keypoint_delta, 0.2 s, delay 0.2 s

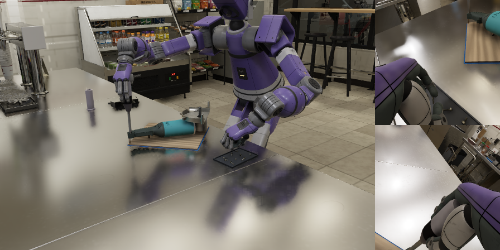R -248 370 1338, 4 100 -6, -17 -5 -98, 29, tips 14 24 124, 24 67 126, 6 69 124, -10 44 56. L 157 535 1195, -11 95 30, 95 1 30, 5, tips 18 -33 106, 18 -61 107, 6 -44 75, -10 -40 66. Base. Camera 572, -1 34 94, 100 2 0

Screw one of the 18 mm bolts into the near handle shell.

R500507500497498486502500515t502528491i497482494m501488495 L500500500t500500500i500500500m500500500r500500500 B500500500
